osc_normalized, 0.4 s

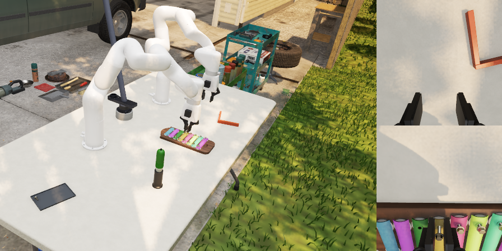R 398 50 55, -2 -10 -99, 100 3 -3, 11. L 390 301 150, 0 0 -100, 100 4 0, 45. Camera 1058 -1475 1010, -35 80 -49, 88 46 12

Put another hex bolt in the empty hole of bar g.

[0.000, 0.019, -0.026, -0.117, -0.007, 0.009, 0.84, 0.000, 0.000, 0.000, 0.000, 0.000, 0.000, 0.00]
